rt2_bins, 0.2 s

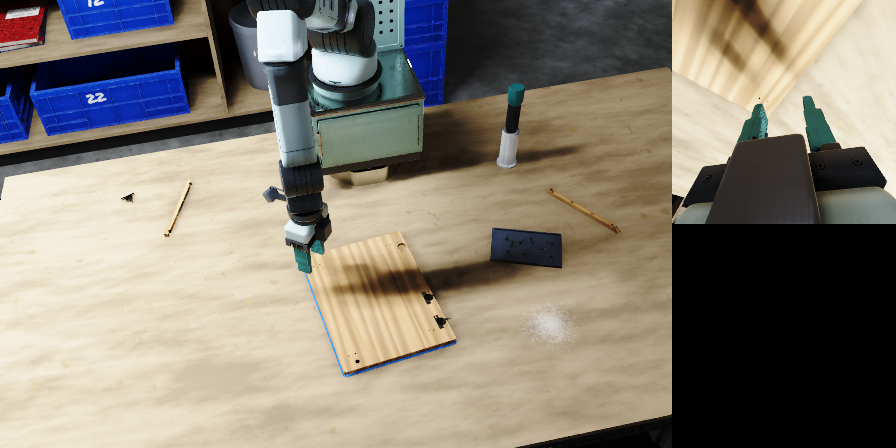R 367 -183 84, 0 -1 -100, 80 -60 0, 46. Camera 1352 -247 1173, -70 9 -71, 18 98 -6

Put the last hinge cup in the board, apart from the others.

0 110 98 131 129 128 100 131
